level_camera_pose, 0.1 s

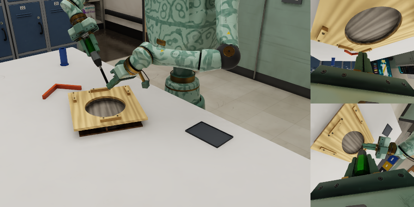R -249 405 1236, 42 76 -49, 86 -51 -5, 30. L -177 519 1156, -68 69 26, -53 -22 -82, 2. Base. Camera 1402, 0 46 89, 100 0 0
R438601559542576451586449495030 L456630539432569526447478418002 B500500500

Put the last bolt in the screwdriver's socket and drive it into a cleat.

R438601559542576451586449496016 L456629540432568527447478418000
